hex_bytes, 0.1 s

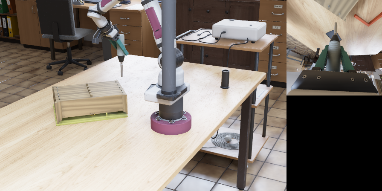R -107 512 1926, 44 82 37, -65 0 76, 36. Camera 1517, -1 35 93, 100 2 0

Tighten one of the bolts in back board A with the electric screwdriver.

8498217CB800800800AB2
